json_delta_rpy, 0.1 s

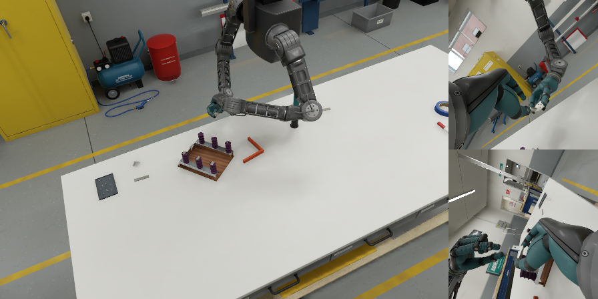R 372 114 162, 10 97 22, 98 -7 -16, 18, tips 16 24 124, 15 68 125, 7 45 63, -10 43 56. L 374 147 220, 18 -41 -90, 0 91 -41, 8, tips 15 -30 125, 15 -63 125, 6 -43 75, -10 -40 66. Base. Camera 826 1471 1340, -23 -66 -71, -91 40 -8

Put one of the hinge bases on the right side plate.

{"right": {"grip": 0.03}, "left": {"position": {"x": 0.9, "y": -0.7, "z": -2.4}, "rotation": {"roll": -0.5, "pitch": -0.2, "yaw": 0.2}}}
